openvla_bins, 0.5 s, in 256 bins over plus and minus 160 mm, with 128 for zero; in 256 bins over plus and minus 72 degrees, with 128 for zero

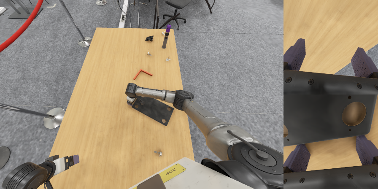R -69 40 791, 0 40 91, -48 80 -36, 94. L -376 345 467, 0 41 91, -92 36 -16, 94. Base. Head -24 66. Camera 1513, 0 -41 -91

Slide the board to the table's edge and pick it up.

161 151 118 128 126 122 255 128 128 128 128 128 128 255 128 128 128 128 128
